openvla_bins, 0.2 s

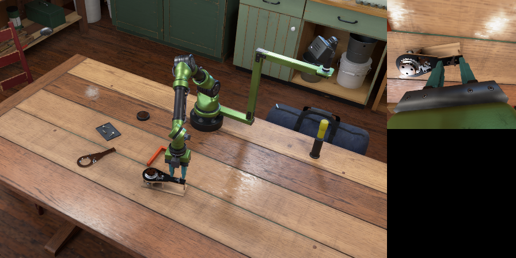R -63 183 1706, -1 77 64, 97 15 -17, 38. Camera 1348, 3 -76 -65

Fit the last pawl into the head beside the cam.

128 130 130 128 132 134 104
